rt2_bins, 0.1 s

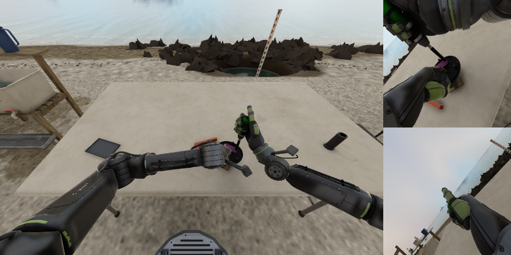R 481 -151 246, 32 92 21, 91 -36 21, 0, tips 66 95 80, 22 47 82, 6 37 69, -11 34 66, -28 43 73. L 405 -127 62, 0 -1 -100, -87 50 -1, 0, tips 32 -77 94, 29 -112 121, 6 -40 64, -10 -38 59, -22 -38 55. Base. Head 0 45. Camera 103 -2 592, 71 0 -71, 0 -100 0

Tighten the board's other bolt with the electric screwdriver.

0 128 128 131 128 128 128 255 128 128 128 128 128 128 128 128 128 128 128 128 128 128 128 128 128 128 128 128 128 254 128 128 128 128 128 128 128 128 128 128 128 128 128 128 128 128 128 128 128 128
